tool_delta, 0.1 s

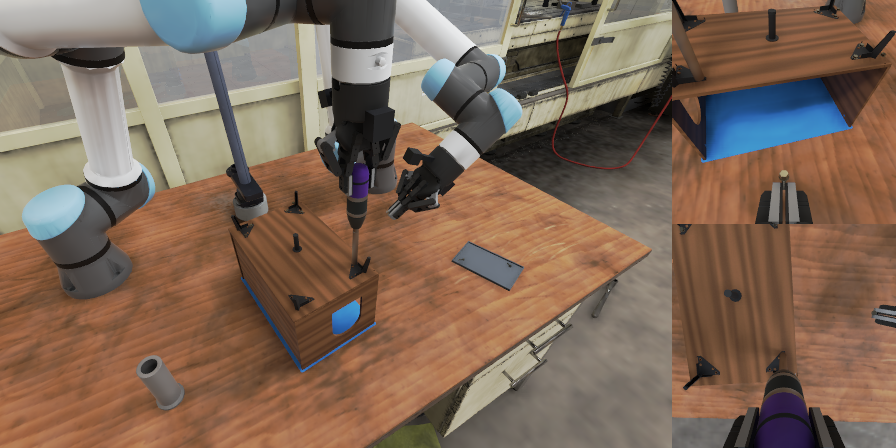R 30 278 453, 0 100 0, 85 0 52, 34. L 129 444 590, -68 70 -21, -34 -5 94, 2. Camera 1394, -1 64 77, 100 2 0

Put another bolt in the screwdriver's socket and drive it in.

R500500503500500500490 L536519520498521505498
